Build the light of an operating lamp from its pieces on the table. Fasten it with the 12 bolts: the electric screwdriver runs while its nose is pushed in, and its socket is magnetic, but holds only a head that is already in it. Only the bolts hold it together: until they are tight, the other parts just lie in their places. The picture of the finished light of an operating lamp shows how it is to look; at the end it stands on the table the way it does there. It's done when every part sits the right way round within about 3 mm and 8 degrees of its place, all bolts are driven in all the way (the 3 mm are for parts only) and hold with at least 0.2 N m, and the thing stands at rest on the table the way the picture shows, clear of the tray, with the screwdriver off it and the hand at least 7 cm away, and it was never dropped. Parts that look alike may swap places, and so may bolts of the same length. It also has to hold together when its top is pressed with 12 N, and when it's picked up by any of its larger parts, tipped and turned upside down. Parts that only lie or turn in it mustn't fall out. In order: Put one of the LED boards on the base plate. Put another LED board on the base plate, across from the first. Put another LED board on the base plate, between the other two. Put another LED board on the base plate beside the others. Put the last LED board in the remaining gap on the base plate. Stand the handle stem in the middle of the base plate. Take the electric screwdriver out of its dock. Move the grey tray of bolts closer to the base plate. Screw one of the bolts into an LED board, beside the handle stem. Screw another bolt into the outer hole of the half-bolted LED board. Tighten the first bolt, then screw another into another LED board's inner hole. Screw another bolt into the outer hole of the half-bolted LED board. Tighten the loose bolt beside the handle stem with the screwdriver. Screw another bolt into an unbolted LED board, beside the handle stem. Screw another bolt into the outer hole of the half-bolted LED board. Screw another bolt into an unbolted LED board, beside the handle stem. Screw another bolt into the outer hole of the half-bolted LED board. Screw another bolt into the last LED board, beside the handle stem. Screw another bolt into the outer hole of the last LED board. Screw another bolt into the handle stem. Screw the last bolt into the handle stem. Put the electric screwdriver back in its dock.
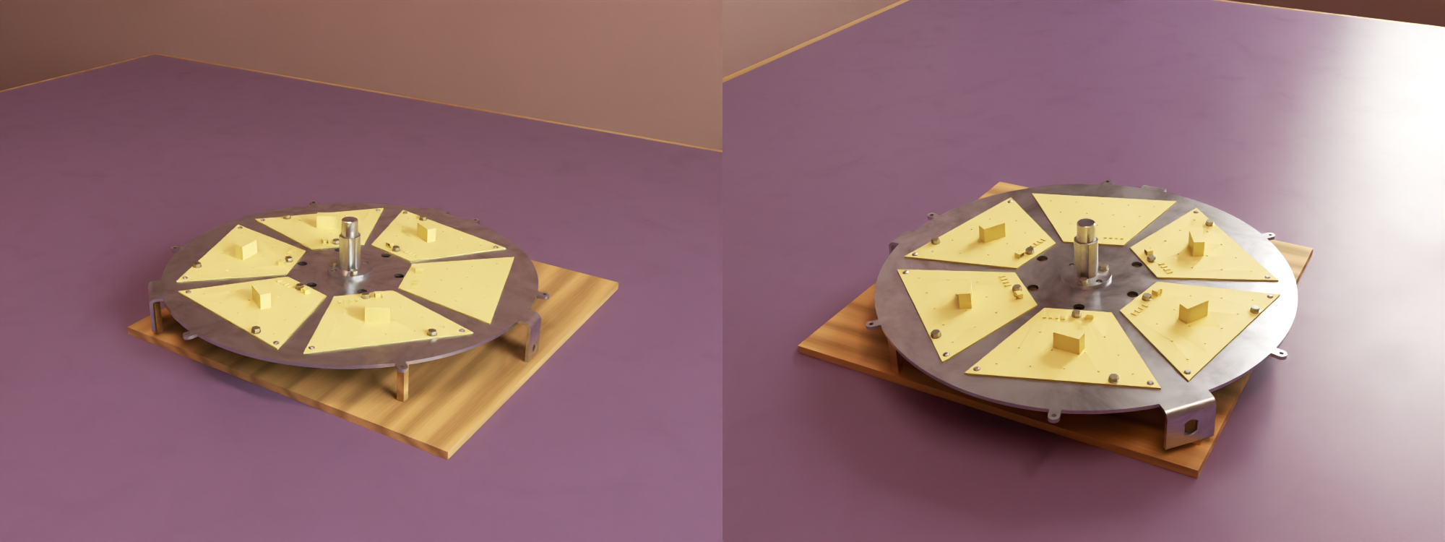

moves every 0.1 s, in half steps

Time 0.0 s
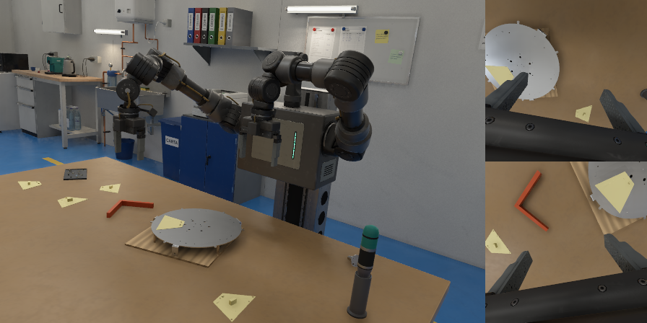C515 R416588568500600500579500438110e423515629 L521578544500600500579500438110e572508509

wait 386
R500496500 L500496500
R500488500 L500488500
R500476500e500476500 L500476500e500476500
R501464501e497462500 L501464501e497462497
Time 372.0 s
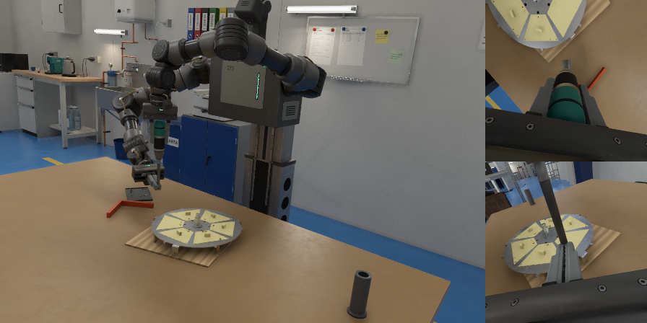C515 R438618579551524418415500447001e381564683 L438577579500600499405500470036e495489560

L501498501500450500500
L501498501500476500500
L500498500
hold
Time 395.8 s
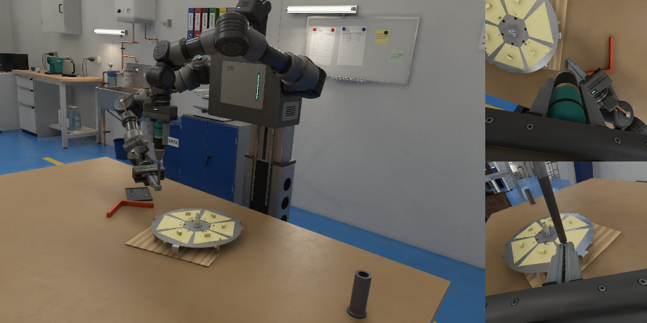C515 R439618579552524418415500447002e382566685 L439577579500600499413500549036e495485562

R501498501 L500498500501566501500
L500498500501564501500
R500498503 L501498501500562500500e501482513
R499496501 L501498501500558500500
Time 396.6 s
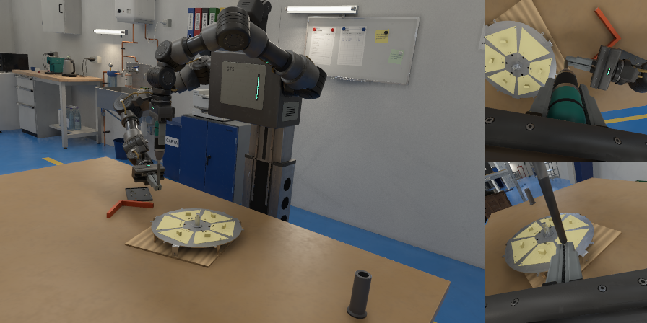C515 R438618579552524418415500447002e382566685 L439577579499600500449500586036e495482565

L500498500500432500500
L501500501501428499500
L501500501501428501500e499514490
L503500500501426501500
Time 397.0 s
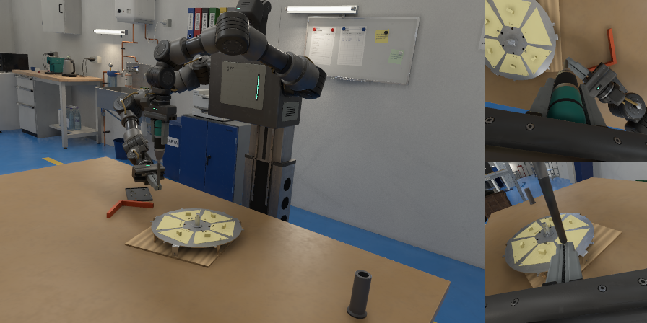C515 R438618579552524418415500447002e382566685 L439577579499600499415500553036e495485563

L501500499501428501500
L503502500501428499500
L500500500500428500500
L501500501500428500500
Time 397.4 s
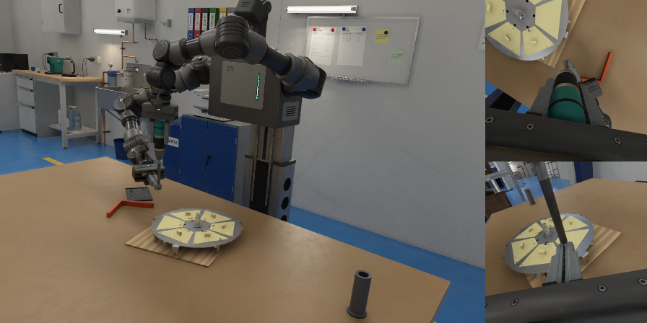C515 R439618579551524418415500447002e382566685 L439577579500600500401500513036e495488561

L501498501500428500500e499502499
L501500501500428500500e499496501
L501498501500436500500
L501498501500460500500
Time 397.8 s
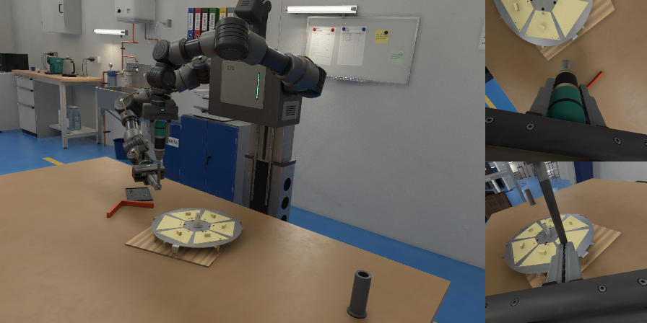C515 R439618579552524418415500447001e382566685 L439577579500600500408499461036e495489560

L500498500
hold
hold
hold
hold
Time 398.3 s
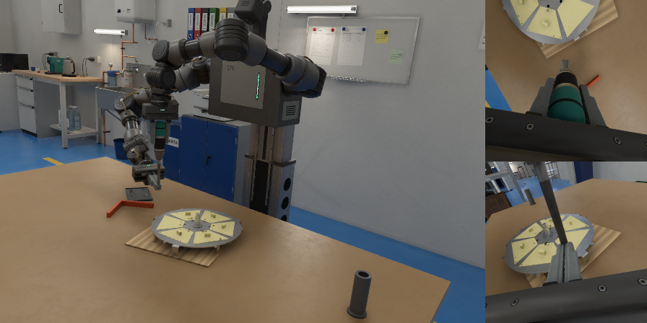C515 R438618579551524418415500447000e382566685 L439577579500600500411500454036e495490560

hold
hold
hold
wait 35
R501500501500500500514
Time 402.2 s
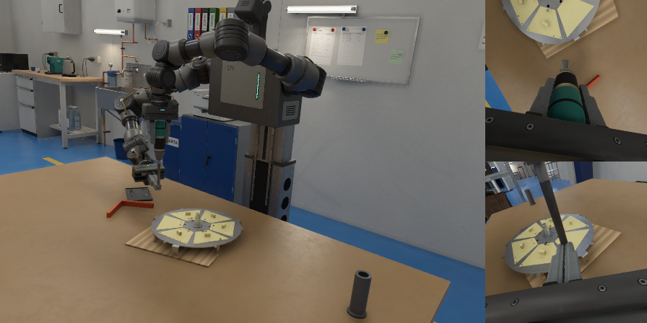C515 R438618579552524418415500447000e382566685 L439577579500600500411500454036e495490560

R503500500500500500509
hold
hold
hold
R493496512 L504496499
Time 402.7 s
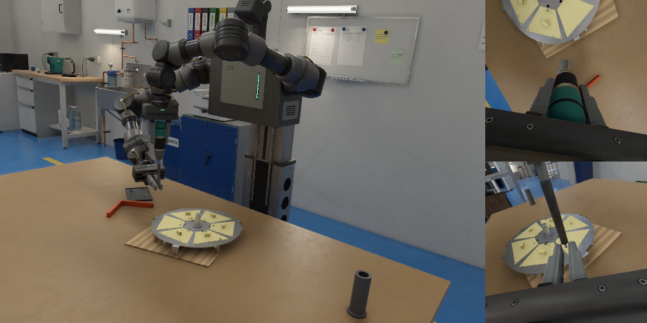C515 R439618579551524418415500447009e382566685 L439577579500600500411500454036e495490560

R483492529 L511492498
R466496543512504507500 L524498494500510500500
R453506547532510517506 L538510491500524500500
R441516545550516527500e461420514 L554522485500536500500
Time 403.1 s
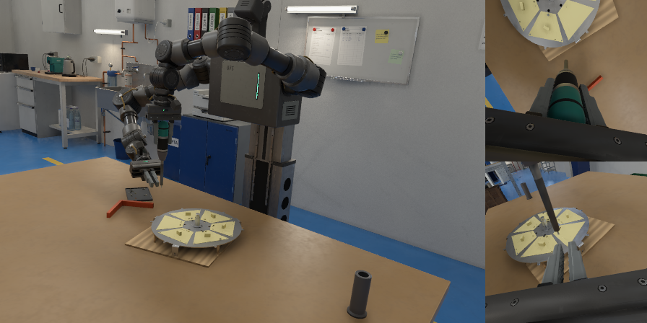C515 R433617586548534419414501450009e379560691 L442578578500600500408499461036e498489557

R438528542563520532503 L564530481500538500500
R436532549570522533500 L563540479500536500500e537508460
R434534562574524532500 L556550483500530500500
R435532580575526528500 L536556491500520500500
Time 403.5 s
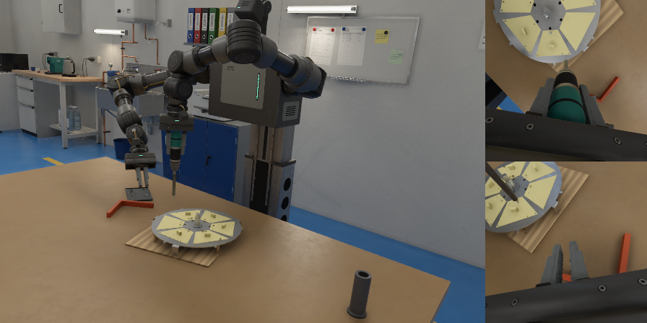C515 R421623595526574437407502463012e373544688 L454586574499600499401499484036e505491549

R436534593576526525500 L514556498501510499500
R444532604577528521500e503436410 L503548500
R453532607577532518500 L500534500
R466540595566530515500 L500518500
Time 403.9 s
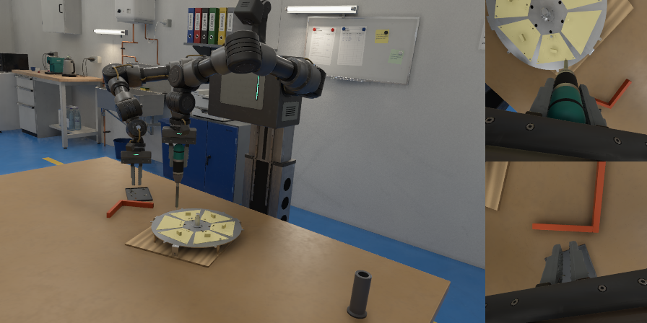C515 R409629615506597477402502482012e372533674 L456596574500600500401500488036e504499547

R482556572549524512500
R493562542530514505500
R499554520 L500498503
R500534506
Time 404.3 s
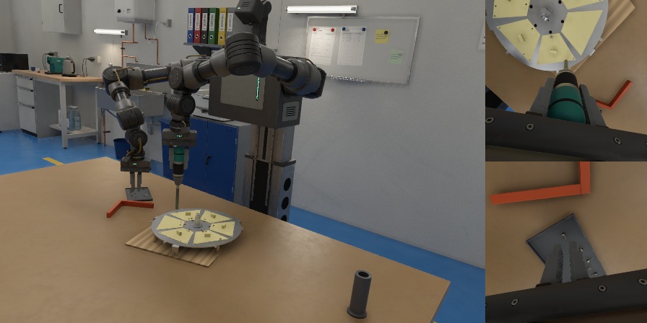C515 R407640624500600500400500494012e376537665 L456597574500600500401500488036e504499547

hold
hold
L501496499499500501500
L500496500
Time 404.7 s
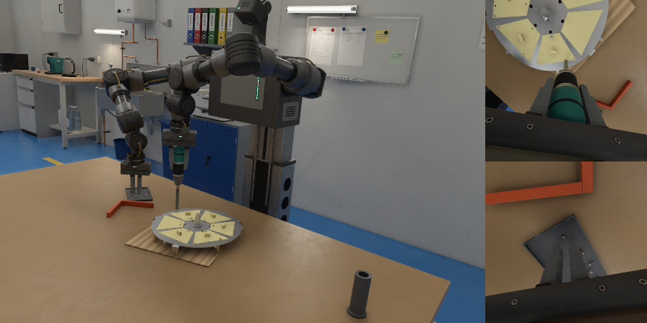C515 R407642624500600500400500494012e376538664 L456597574499600500401499488036e504499547

hold
hold
hold
hold
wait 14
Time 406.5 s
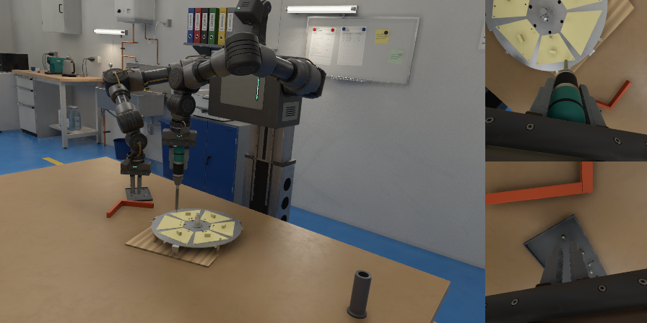C515 R407642624500600500400500494012e376538664 L456597574499600499401499488036e504499547

hold
hold
hold
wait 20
R501506499 L501498501
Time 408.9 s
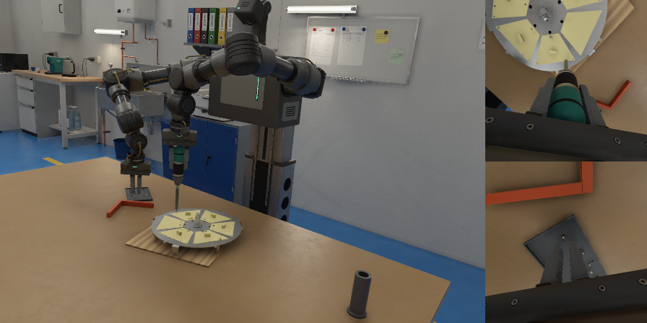C515 R407642624500600500400500494012e376538664 L456597574499600499401499488036e504499547

R501518499 L503502500
R501526501 L503506500
R501524501
R501518501 L501502501
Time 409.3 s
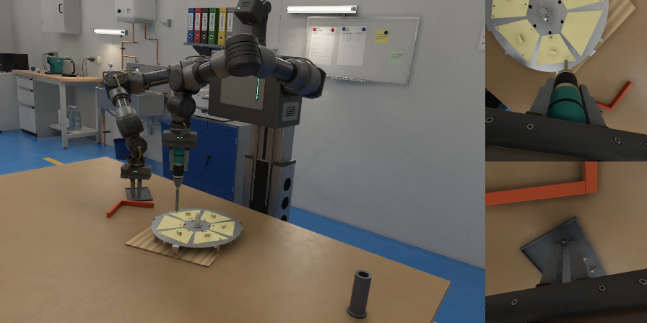C515 R407646624500600500400500494012e377541664 L456598574499600499401499488036e504500547

hold
L501500501
hold
hold
L499498499
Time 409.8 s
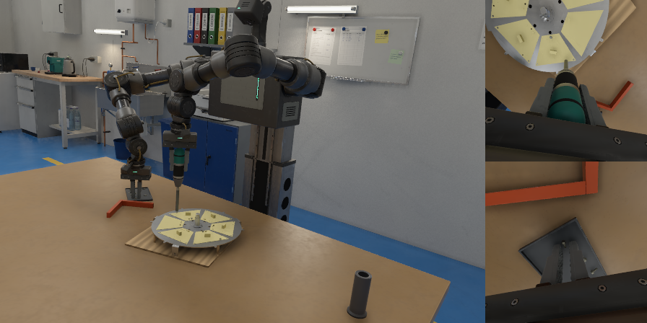C515 R407647624500600500400500494012e377542664 L456599574499600499401499488036e504501546

L501498499
L503498500
hold
L501498504
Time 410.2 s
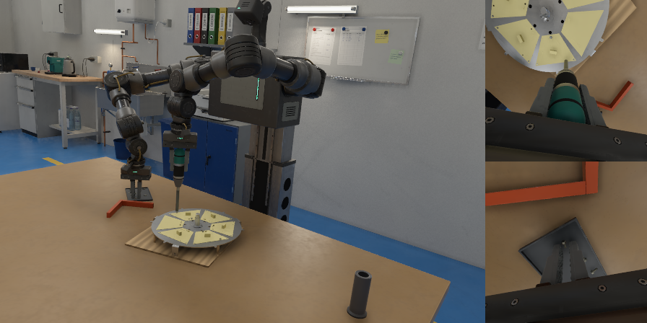C515 R407647624500600500400500494012e377542664 L456599574499600499401499488036e504501546

L498498504
L496498501499500499500
L496498498
L500500497
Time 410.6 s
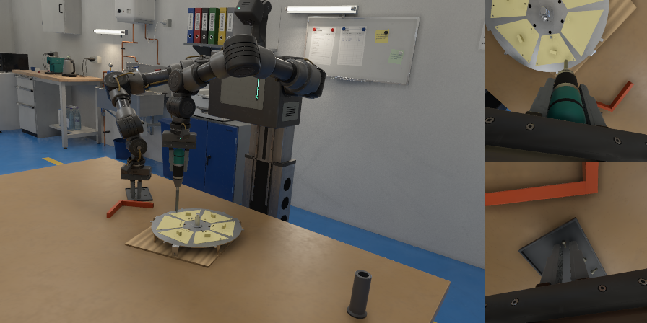C515 R407647624500600500400500494012e377542664 L456599574500600499401500488036e503501547

L503500497
L503500500
hold
hold
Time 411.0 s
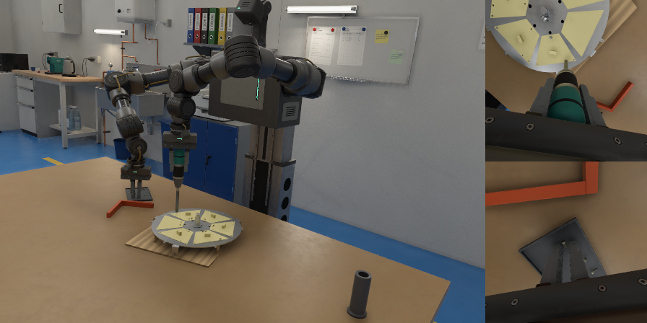C515 R407647624500600500400500494012e377542664 L456599574499600499401499488036e504501547

hold
hold
hold
hold
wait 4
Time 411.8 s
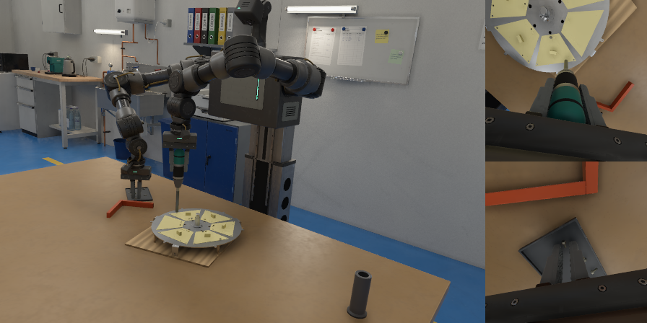C515 R407647624500600500400500494012e377542664 L456599574499600499401499488036e503501547

R501502501500500500488
hold
L500500500
L500504500
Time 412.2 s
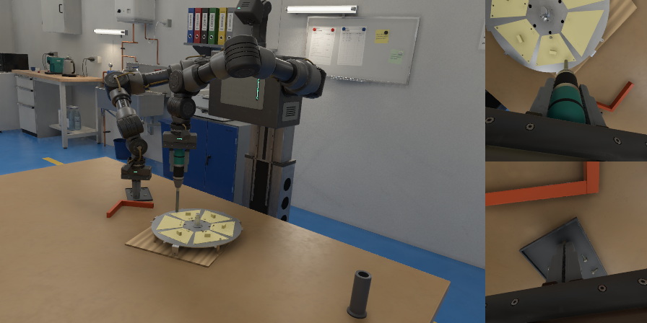C515 R407647624500600500400500494002e377542664 L456600574499600499401499488036e503501547

R499502501 L500508500
L500508500
L501510499
L501510499
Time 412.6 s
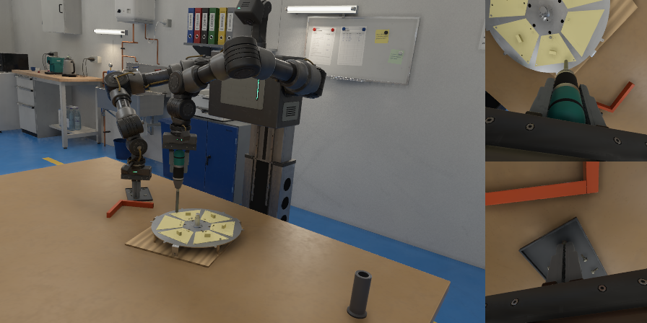C515 R407647624500600500400500494002e377542664 L456600574499600499401499488036e503502547

L501510499
hold
hold
hold
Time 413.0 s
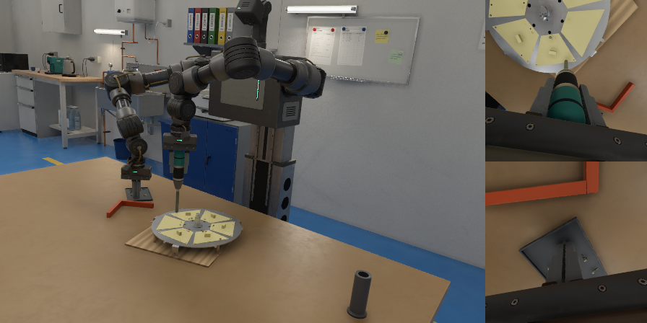C515 R407647624500600500400500494002e377542664 L456601574499600499401499488036e503502547

hold
hold
L501508499
hold
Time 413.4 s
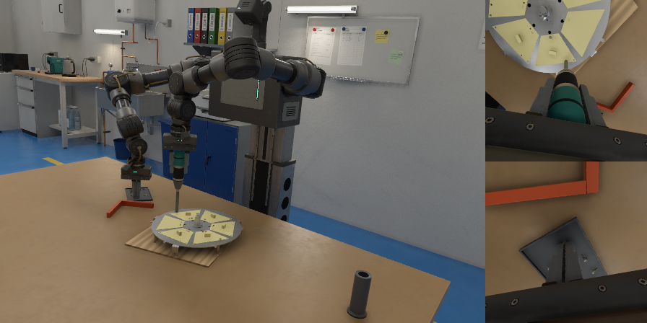C515 R407647624500600500400500494002e377542664 L456601574499600499401499488036e503502547

hold
hold
L500508500
hold
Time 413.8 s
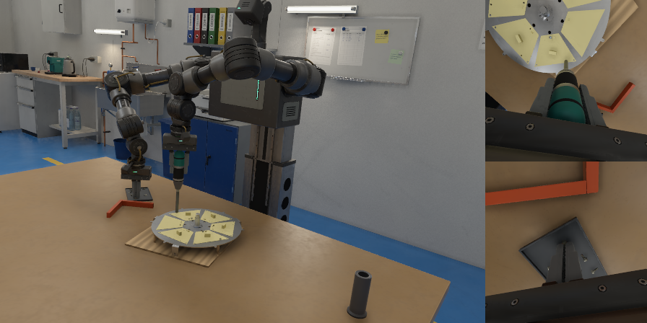C515 R407647624500600500400500494002e377542664 L456601574499600499401499488036e503502547

L501508499
hold
hold
hold
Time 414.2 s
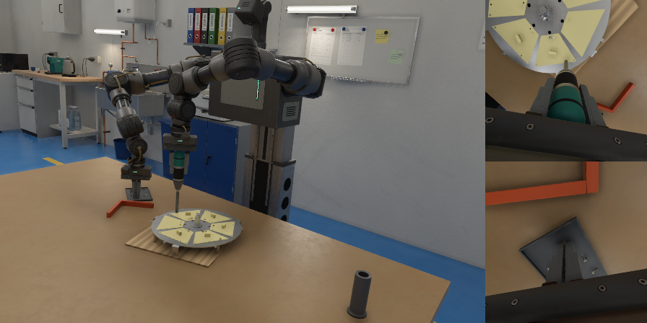C515 R407647624500600500400500494002e377542664 L456601574499600499401499488036e503503547

hold
L500508500
hold
hold
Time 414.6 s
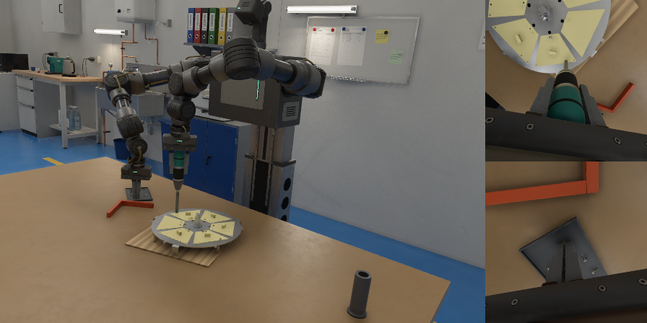C515 R407647624500600500400500494002e377542664 L456601574499600499401499488036e503503547

L501508499
hold
hold
hold
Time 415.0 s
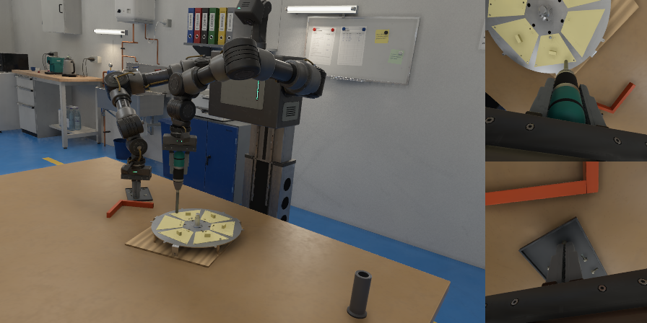C515 R407647624500600500400500494002e377542664 L456601574499600499401499488036e503503547

hold
hold
hold
hold
